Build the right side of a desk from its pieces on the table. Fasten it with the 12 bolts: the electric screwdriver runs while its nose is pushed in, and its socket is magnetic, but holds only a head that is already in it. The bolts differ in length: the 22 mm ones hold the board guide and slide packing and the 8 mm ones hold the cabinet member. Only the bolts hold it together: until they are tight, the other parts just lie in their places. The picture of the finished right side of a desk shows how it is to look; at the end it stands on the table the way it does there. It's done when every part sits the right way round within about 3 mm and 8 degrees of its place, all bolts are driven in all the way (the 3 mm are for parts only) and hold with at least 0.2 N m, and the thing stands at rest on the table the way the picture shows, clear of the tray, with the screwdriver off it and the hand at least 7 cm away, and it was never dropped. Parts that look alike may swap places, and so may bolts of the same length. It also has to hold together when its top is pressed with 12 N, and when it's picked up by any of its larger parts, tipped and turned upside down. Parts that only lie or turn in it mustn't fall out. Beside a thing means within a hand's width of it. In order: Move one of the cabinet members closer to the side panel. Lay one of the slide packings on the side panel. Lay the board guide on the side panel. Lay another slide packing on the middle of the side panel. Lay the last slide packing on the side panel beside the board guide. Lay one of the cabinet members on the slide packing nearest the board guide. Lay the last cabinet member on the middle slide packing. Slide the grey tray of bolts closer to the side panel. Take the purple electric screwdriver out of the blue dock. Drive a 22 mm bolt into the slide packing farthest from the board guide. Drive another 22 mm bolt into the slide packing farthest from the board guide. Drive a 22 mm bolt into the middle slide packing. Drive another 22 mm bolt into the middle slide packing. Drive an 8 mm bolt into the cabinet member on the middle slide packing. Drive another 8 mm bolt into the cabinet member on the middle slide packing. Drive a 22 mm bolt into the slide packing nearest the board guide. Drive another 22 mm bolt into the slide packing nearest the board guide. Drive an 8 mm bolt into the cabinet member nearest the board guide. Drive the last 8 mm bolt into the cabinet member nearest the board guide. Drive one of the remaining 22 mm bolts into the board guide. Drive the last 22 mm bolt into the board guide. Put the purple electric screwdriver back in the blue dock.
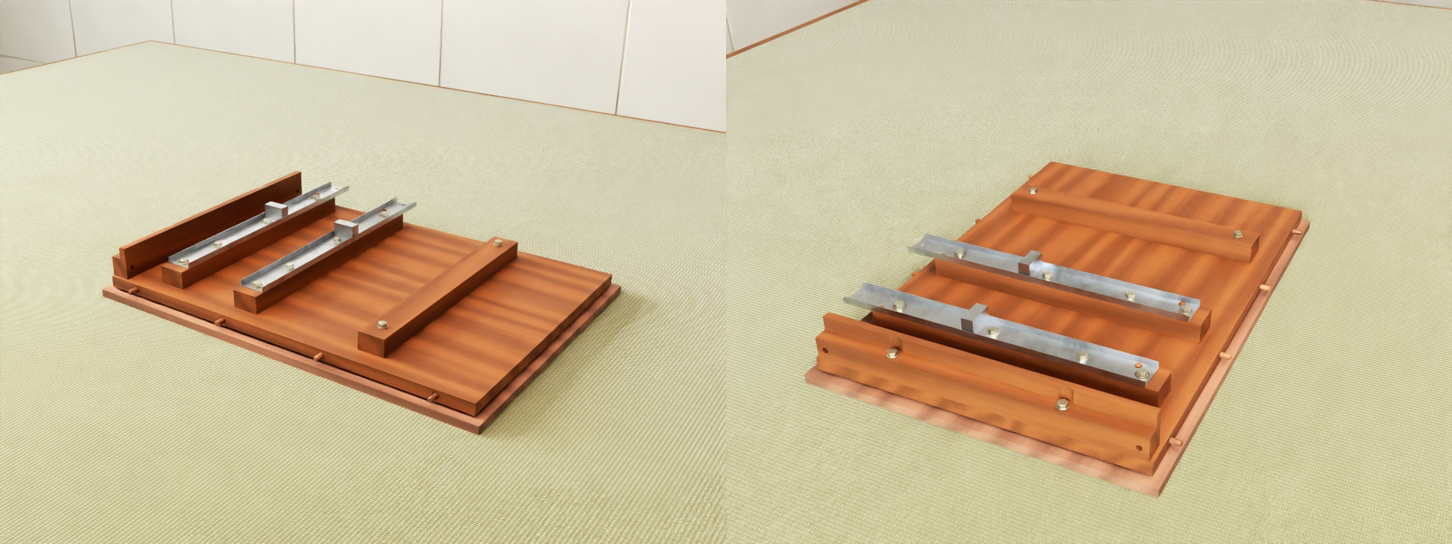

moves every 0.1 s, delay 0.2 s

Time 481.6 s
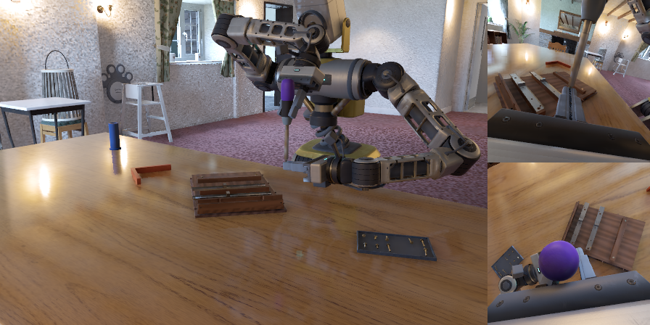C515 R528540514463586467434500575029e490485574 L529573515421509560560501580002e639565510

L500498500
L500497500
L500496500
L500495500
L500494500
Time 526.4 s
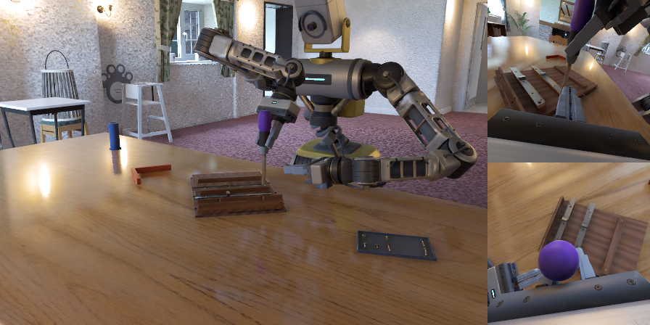C515 R514562523461585466434500575029e477495578 L529576515422515560561500579002e638568512

hold
hold
R500506501
hold
hold
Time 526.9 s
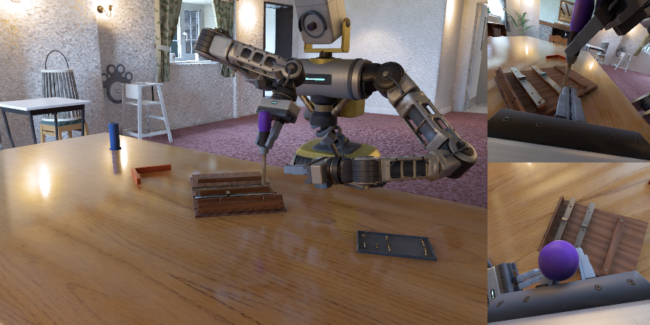C515 R514562523461586466434500575029e477495578 L530576515422515560561500579002e638568512

hold
hold
hold
hold
hold
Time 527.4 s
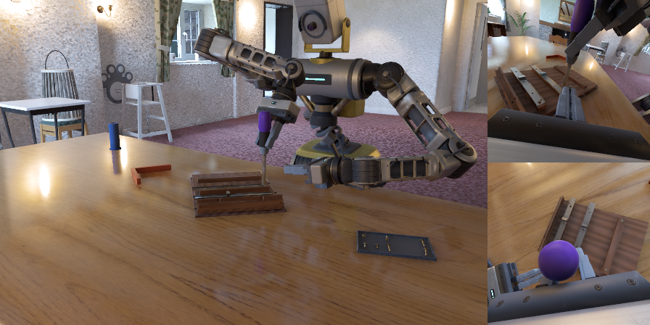C515 R514562523461585465434500575029e477495578 L530576515422515560561500579002e638568512

hold
R500506501
hold
hold
hold
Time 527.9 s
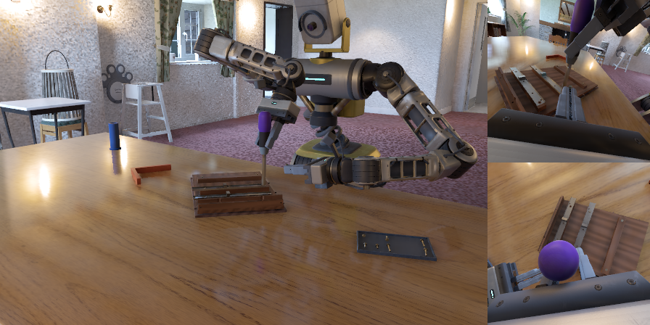C515 R514562523461585465434500575029e476495578 L530576515422515560561500579002e638568512

hold
hold
hold
hold
hold
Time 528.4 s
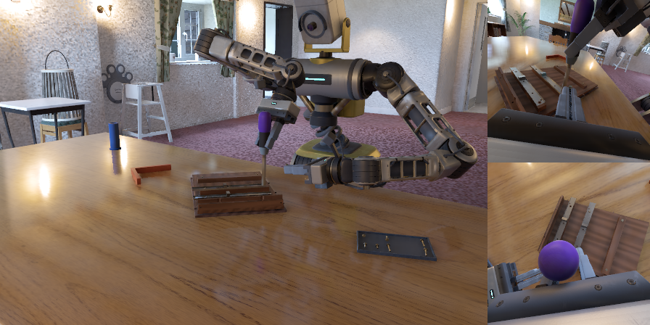C515 R514562523461585465434500575029e476495578 L529576515422515560561500579002e638568512

hold
hold
hold
hold
hold
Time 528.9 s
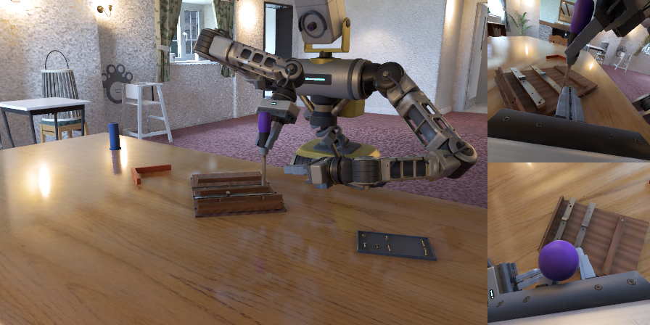C515 R514562523461585465434500575029e476495578 L529576515422515560561500579002e638568512

hold
hold
hold
hold
hold
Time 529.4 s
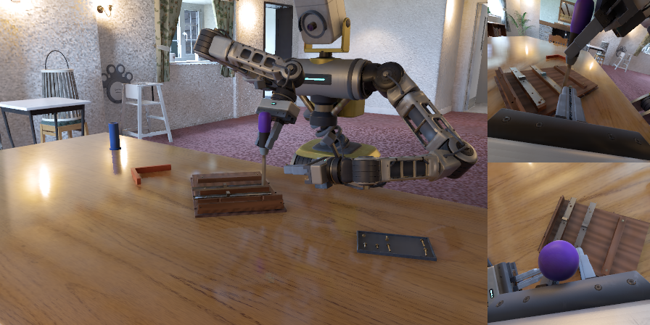C515 R514562523461585465434501575029e476495578 L529576515422515560561500579002e638568512

hold
R500496500
R500479498e501488506
R500472497
R502477498
R505485497
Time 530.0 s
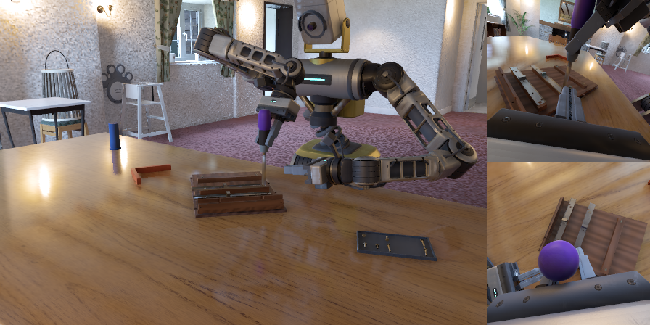C515 R514557522462586466434500575029e477492580 L529576515422515560561500579002e638568512

R510483494
R516477491
R522474488
R523475488
R521481489e521490492
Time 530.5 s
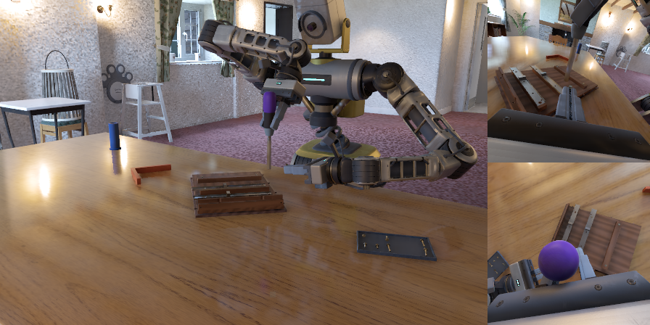C515 R520546519462586466434500575029e483487577 L529576515422515560561500579002e638568512

R515488491
R509496494
R505501497
R502503499
R500503500
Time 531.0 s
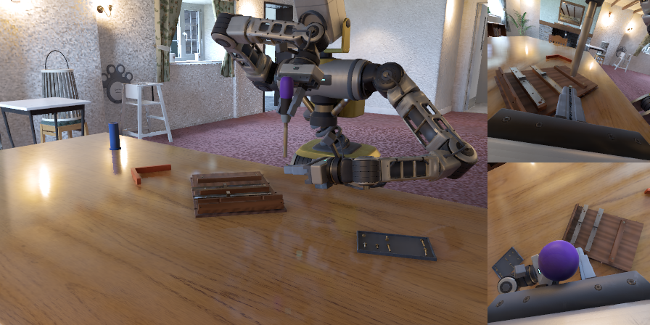C515 R528539514462586466434500575029e491485574 L529576515422515560561500579002e638568512

hold
hold
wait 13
L500498500
L500496500
L500495500
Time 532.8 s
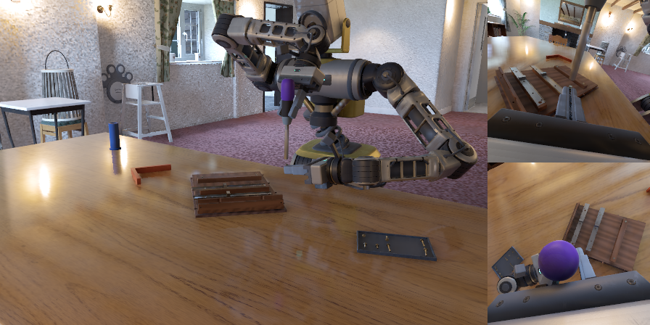C515 R528540514462586466434500575029e490485574 L529576515422515560561500579002e638568512

L501495499
L501496499
L500497500
hold
L499498500
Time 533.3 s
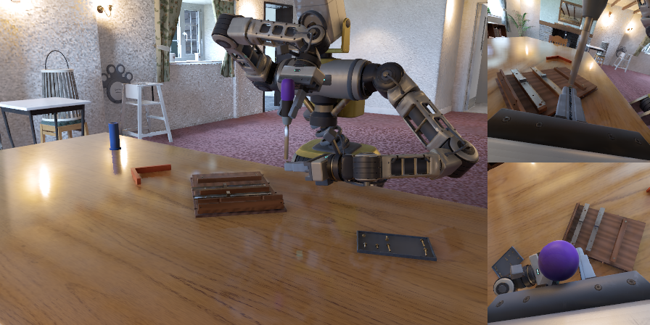C515 R528540514462586466434500575029e490485574 L530573515422515560561500579002e639567511

L499498500
L499498500
L500498500
L500497500
L500496500
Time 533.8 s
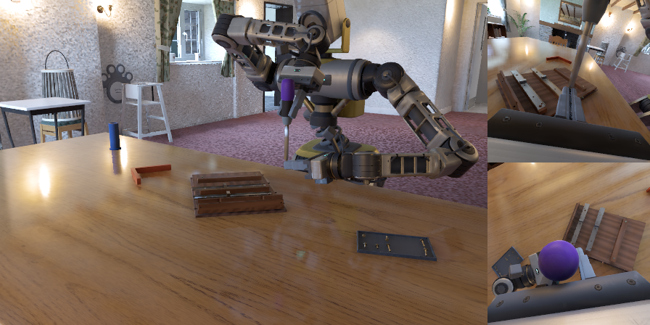C515 R528540514462586466434500575029e490485574 L529572515422516560561500579002e639566511

L500496500
L500495500
L500494500
L500495501
L500496501
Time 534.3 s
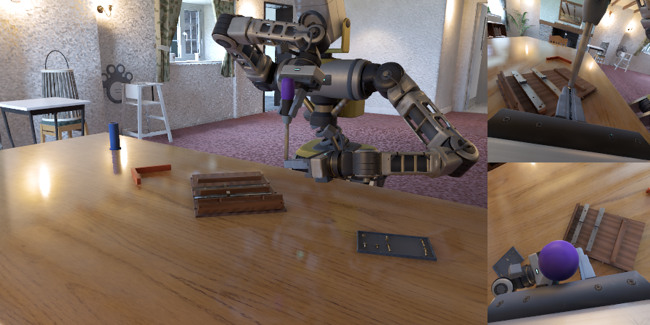C515 R528539514462586466434500575029e490485574 L529571515422516560561500579002e639566510

L500496501
L500496500
L500496500
hold
R500503501 L499497500
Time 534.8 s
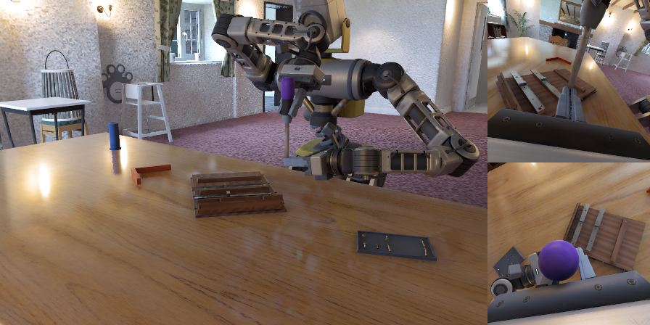C515 R528539514462586466434501575029e490485574 L529570515422516560561500579001e639566510

hold
L500499500
L501501500
L501502500
L501503500
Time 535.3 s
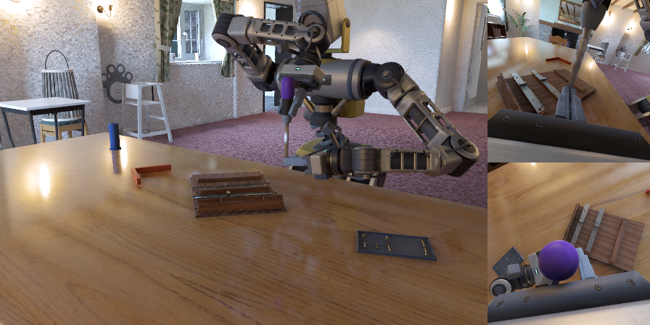C515 R528539514461586466434500575029e491485574 L529570515422516560561500579002e639566510

hold
L500501500
hold
hold
hold
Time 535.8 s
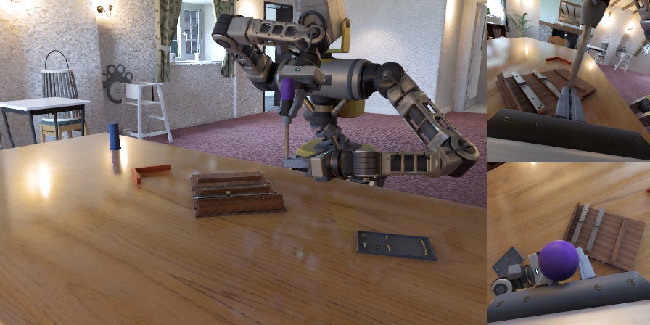C515 R528540514462586466434501575029e490485574 L529571515422516560561500579002e639566510

hold
hold
R500500500
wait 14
L500500500500499500514
L500500500500499500508
L501501500500500500500
L500502499500500500497
hold
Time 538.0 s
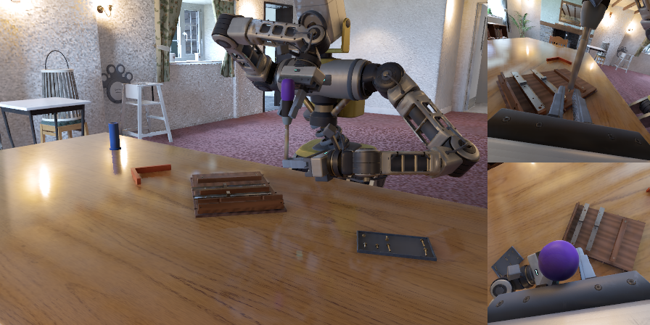C515 R528540514462586466434500575029e490485574 L529571515421516559560500580010e639566511

L501500499500500500506
L503500499
R500498500 L505500497499500500500
R500497500 L507501494498501500500
R499496501 L510503487494502498500
